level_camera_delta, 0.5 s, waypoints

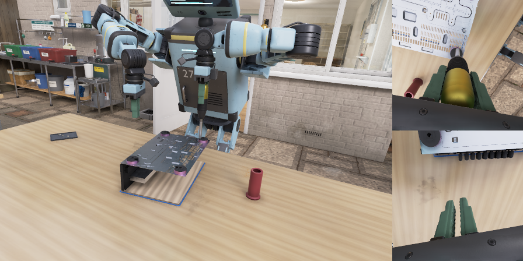R -220 288 934, 0 100 0, -12 0 -99, 9. L 36 209 903, 0 100 0, 28 0 96, 36. Base. Camera 480, 2 35 94, 100 -5 0

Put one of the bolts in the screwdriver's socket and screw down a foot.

R499500500500500500501 L498502498500500501464 B500500500
